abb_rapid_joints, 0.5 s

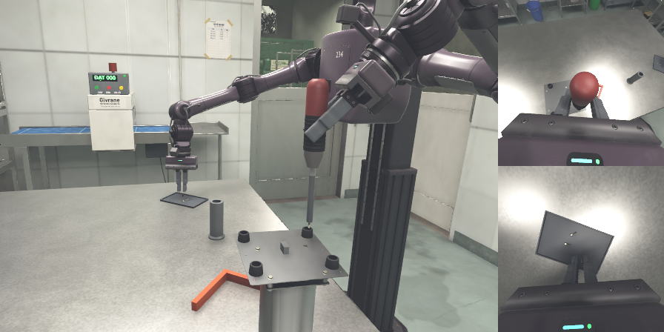R joints 67 29 -81 49 -71 -8 33, 596 -231 40, 3 11 -99, 96 -29 0, 9. L joints -46 73 75 100 -81 11 66, 451 519 370, 63 -24 -74, -37 -93 0, 33. Torso joints 760. Base. Camera 687 989 447, -27 -93 -25, -96 27 3
T_ROB_R: MoveAbsJ [67.2,28.9,-81.0,49.4,-71.3,-7.9,33.2], vmax, fine, tool0;
T_ROB_R: g_MoveTo 9.4;
T_ROB_L: MoveAbsJ [-45.7,72.7,75.4,99.8,-81.2,11.1,65.8], vmax, fine, tool0;
T_ROB_L: g_MoveTo 33.2;
Set_torso [759.6];
Set_base [0.0,0.0,0.0];

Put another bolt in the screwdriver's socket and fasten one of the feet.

T_ROB_R: MoveAbsJ [66.3,28.6,-81.2,48.7,-69.7,-8.1,32.7], vmax, fine, tool0;
T_ROB_R: g_MoveTo 9.7;
T_ROB_L: MoveAbsJ [-45.6,72.4,75.5,100.1,-81.0,11.1,65.8], vmax, fine, tool0;
T_ROB_L: g_MoveTo 0.4;
Set_base [-0.1,-0.1,0.0];
